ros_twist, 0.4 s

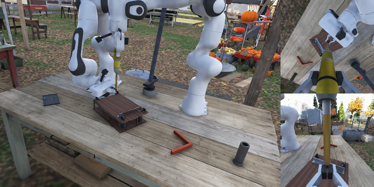R 438 -32 187, 0 100 0, 100 0 0, 2. L 436 -21 401, 0 1 -100, -75 -66 -1, 34. Camera 1263 511 648, -82 -38 -43, -45 89 8

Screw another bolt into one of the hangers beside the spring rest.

right_twist: {linear: {x: 0.000, y: 0.000, z: -0.004}, angular: {x: -0.01, y: 0.00, z: 0.00}}
right_gripper: {position: 0.016}
left_twist: {linear: {x: 0.000, y: 0.000, z: 0.000}, angular: {x: 0.00, y: 0.00, z: 0.00}}
left_gripper: {position: 0.000}
